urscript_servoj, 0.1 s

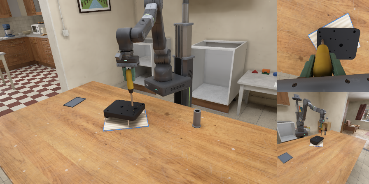R joints -40 36 68 0 77 1, 520 304 286, -2 -1 -100, 63 -77 0, 34. Torso joints 449. Base. Camera 969 1173 630, -45 -80 -40, -85 52 -8
servoj([-0.7011, 0.6316, 1.1832, -0.0049, 1.3481, 0.0136])
rq_move(177)
set_torso([0.449])
set_base([0.000, 0.000, 0.0000])

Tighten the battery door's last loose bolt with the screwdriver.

servoj([-0.7037, 0.6234, 1.1940, -0.0066, 1.3470, -0.0620])
rq_move(200)
